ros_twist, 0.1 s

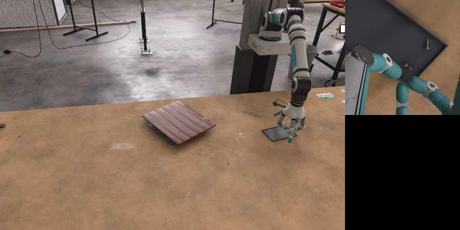R 733 -153 32, 0 0 -100, 16 99 0, 16, tips 0 -16 132, 113 -36 129, 9 13 132, -10 13 133, -113 -36 129. Base. Camera 1744 -885 864, -82 11 -56, 14 99 0

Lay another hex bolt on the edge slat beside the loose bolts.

twist: {linear: {x: -0.020, y: 0.003, z: -0.060}, angular: {x: 0.00, y: 0.03, z: 0.18}}
gripper: {position: 0.016}
thumb: {thumb_x: 0.000, thumb_y: 0.000, thumb_z: 0.000}
index: {index_x: 0.000, index_y: 0.000, index_z: 0.000}
middle: {middle_x: 0.000, middle_y: 0.000, middle_z: 0.000}
ring: {ring_x: 0.000, ring_y: 0.000, ring_z: 0.000}
little: {little_x: 0.000, little_y: 0.000, little_z: 0.000}
cmd_vel: {linear: {x: 0.000, y: 0.000}, angular: {z: 0.00}}
